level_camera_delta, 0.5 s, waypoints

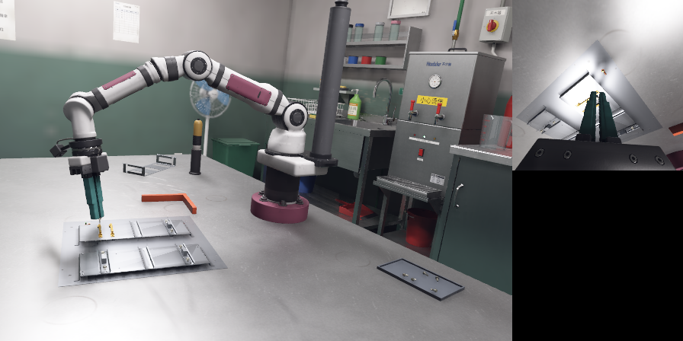R -339 335 870, 19 98 -7, 37 0 93, 4. Camera 376, 2 22 98, 100 -10 0

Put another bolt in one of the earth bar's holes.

R499506499502499505496
